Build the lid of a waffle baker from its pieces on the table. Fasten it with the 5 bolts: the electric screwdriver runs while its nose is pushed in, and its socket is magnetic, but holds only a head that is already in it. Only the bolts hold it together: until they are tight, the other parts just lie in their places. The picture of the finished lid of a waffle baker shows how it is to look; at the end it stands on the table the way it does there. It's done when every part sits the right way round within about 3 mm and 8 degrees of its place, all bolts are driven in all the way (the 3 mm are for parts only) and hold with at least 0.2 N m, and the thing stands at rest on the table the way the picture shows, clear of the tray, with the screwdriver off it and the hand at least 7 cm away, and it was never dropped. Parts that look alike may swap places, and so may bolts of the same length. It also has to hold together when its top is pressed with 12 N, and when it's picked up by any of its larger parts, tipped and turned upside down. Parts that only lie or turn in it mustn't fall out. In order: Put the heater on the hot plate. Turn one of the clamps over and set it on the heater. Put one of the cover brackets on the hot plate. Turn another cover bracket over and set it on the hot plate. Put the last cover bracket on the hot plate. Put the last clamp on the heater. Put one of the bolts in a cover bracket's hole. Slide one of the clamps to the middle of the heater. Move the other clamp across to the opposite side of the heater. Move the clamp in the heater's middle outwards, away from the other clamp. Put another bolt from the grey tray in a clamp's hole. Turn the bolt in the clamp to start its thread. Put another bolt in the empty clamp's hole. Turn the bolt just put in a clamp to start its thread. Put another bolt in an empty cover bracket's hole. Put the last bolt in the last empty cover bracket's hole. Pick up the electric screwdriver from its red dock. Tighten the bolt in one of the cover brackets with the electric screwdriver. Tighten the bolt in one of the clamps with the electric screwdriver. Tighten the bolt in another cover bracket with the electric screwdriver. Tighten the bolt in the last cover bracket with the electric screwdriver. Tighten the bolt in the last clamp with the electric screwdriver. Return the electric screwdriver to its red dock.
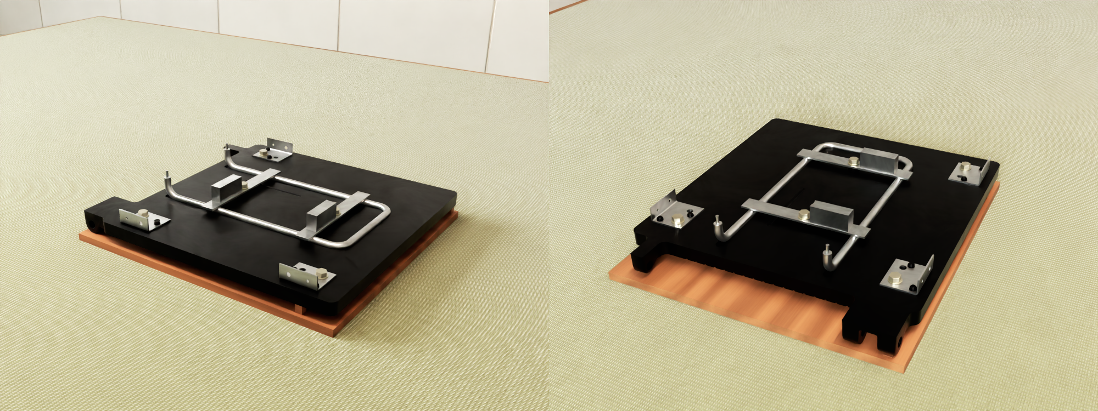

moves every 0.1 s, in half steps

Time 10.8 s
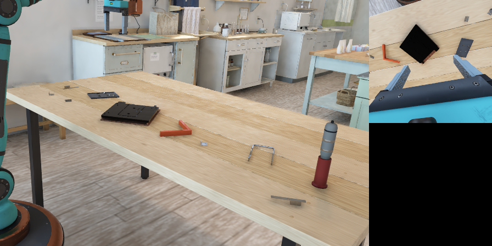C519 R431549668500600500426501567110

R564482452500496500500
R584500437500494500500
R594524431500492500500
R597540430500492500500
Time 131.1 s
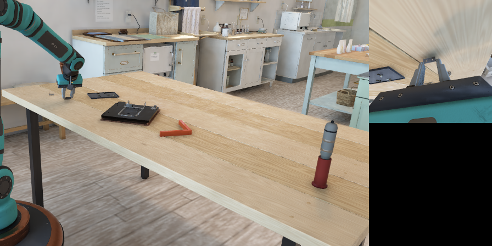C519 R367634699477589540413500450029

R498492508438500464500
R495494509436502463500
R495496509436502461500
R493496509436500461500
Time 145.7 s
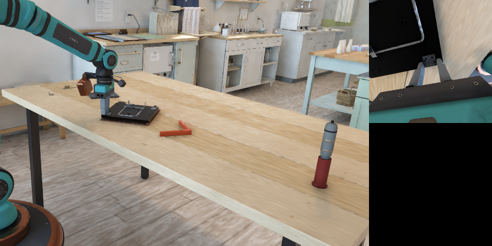C519 R425633640500600500485501401041

hold
R500502500
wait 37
R500500500
R500494500
R498484499
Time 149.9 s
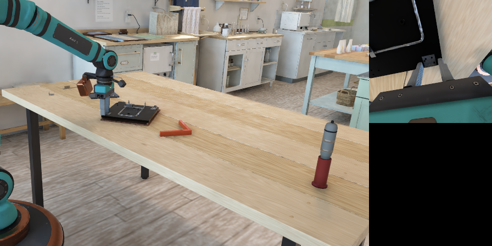C519 R426633640500600500485500401038

R495472503500502500500
R487466511500504500500
R469468529500508500500
R449472548500512500500
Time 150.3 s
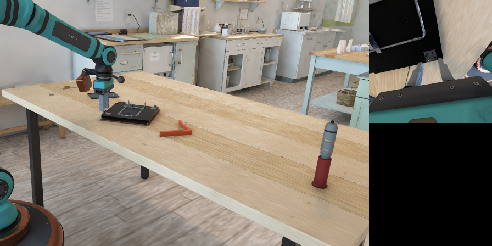C519 R424628642500600500483500401038

R428478565500516500500
R416484578500518500500
R409488586502520501500
R406490590502520501504
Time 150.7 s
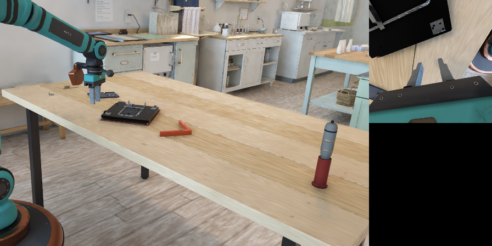C519 R410625655501600500473500404038

R406490590502520501500
R407488588502520501500
R408486588501520502497
R408486588501520502500
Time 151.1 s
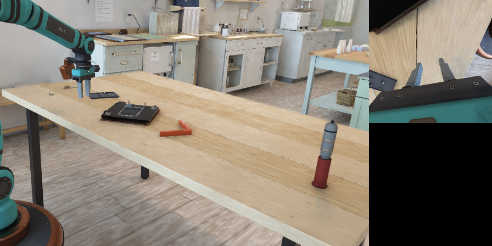C519 R394623670501600500461501408040

R408490588501520502500
R407490588502520501500
R407490588502520501500
R408490588502520501500
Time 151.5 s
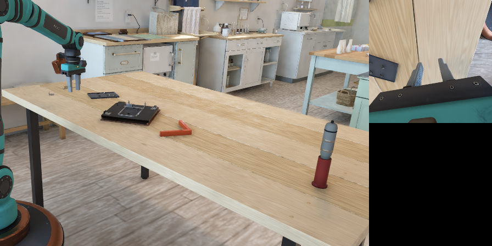C519 R378622686501600500450501413039

R410490589501522502505
R413490588499522502500
R413486588499520502500
R413486588502520501500
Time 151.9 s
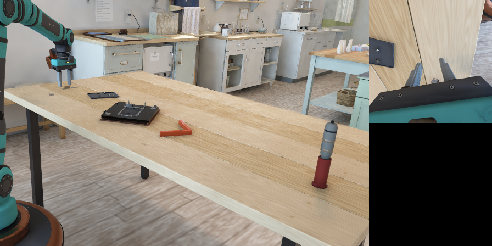C519 R363620702500600500439500421044

R409486586502520501500
R410486585502520501500
R416490578502518501500
R427496569502516501503
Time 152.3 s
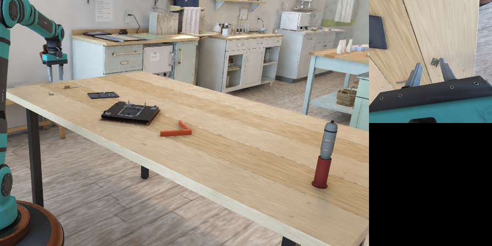C519 R347618718501600500430501429044

R443508555502514501500
R457518542499510502495
R472524525499508502500
R484520512
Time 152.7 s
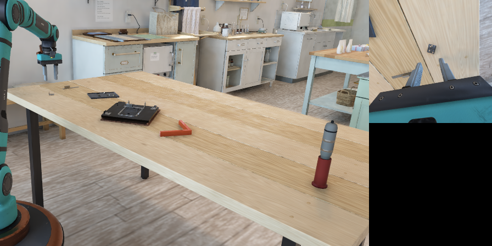C519 R339620726501600500425500433042

R495512503502502501500
R498504499
hold
hold
hold
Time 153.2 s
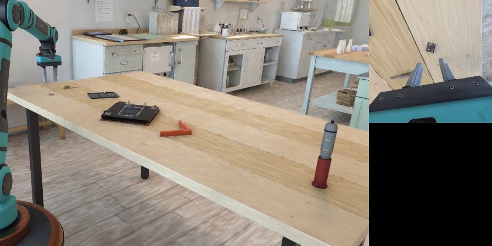C519 R337623727500600500425500434042

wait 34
R501496496500496500500
R500494494500482500500
R498496491500466500500
R497502489500450500500
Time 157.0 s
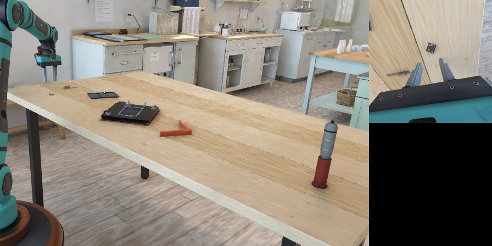C519 R337623726500600500434500425042

R497510487500442500500
R498516485500438500500
R499520483500436500500
R499520483500436500500
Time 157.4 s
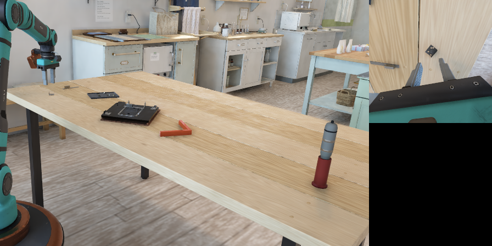C519 R337626724500600500461500408042

R499520483500436500500
R498520485500438500500
R498522485500438500500
R497522487500444500500
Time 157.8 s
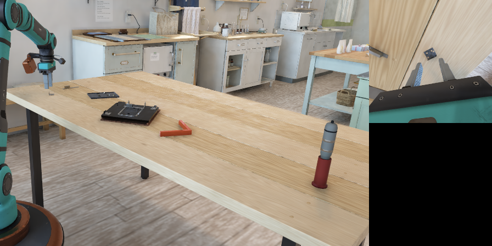C519 R337630722500600500504500400042

R499522487500450500500
R500520492500464500500
R500516492500478500500
R500510494
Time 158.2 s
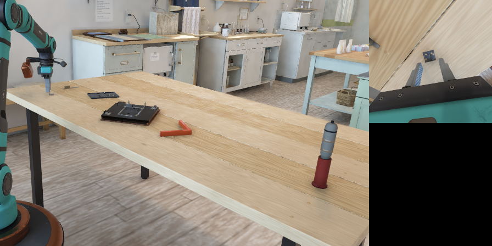C519 R337634721500600500524500403042

hold
hold
hold
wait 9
R501498498500500500503
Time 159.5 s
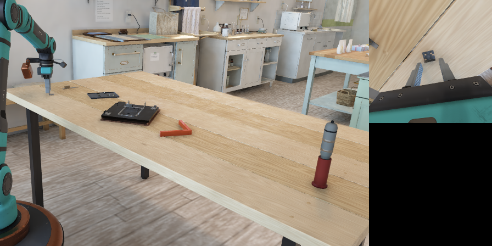C519 R337635720500600500525500403043

R502502499
R504506499499500502495
R506508500
R508508502
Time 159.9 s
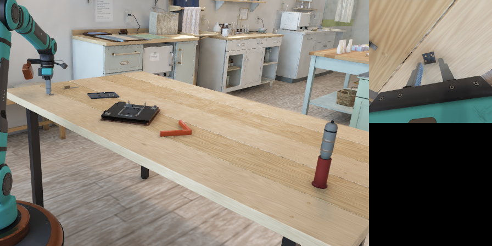C519 R337636721499600500525500403040

R506508502
R506508502
R504506499
R502504499
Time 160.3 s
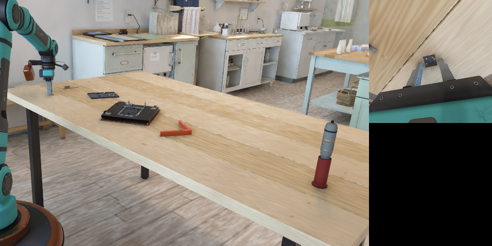C519 R338638721499600500525500403040

R501504498
R499504498
R499504498
R501496498
hold
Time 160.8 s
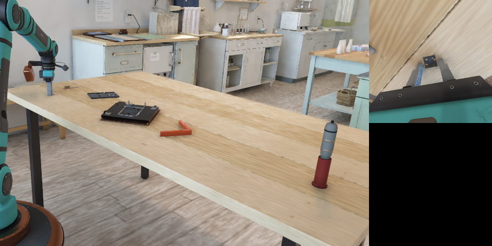C519 R338639721499600500525500403040

hold
hold
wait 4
R499494498502500501496
hold
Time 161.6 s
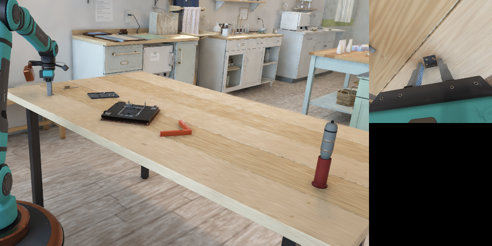C519 R338638721499600500525500403036

R501494498500500500496
R501496498
R501496498500500500467
hold
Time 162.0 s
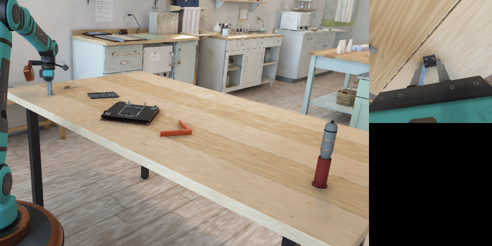C519 R338638721499600500525500403028

hold
R501498498
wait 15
R503488497
R508472492
R523454486501502498500
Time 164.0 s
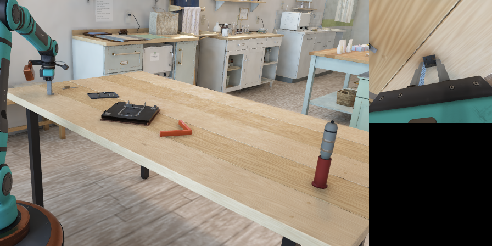C519 R338638721499600500525500403028

R542436477501504498500
R565436469500508500500
R584450459500510500500
R599470453500512500500
